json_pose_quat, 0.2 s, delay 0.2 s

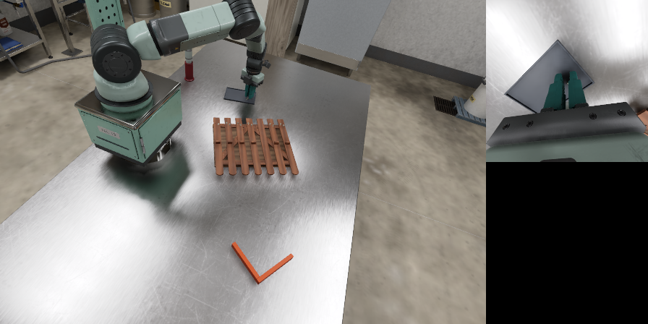R 244 487 23, 0 0 -100, 96 -28 0, 12. Camera 527 -560 773, -16 64 -75, 92 37 12
{"arm": {"position": [0.244, 0.487, 0.023], "rotation": [0.001, -0.800, -0.600, -0.001], "gripper": 0.012}}

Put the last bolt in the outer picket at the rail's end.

{"arm": {"position": [0.244, 0.488, 0.017], "rotation": [0.002, -0.800, -0.600, -0.003]}}
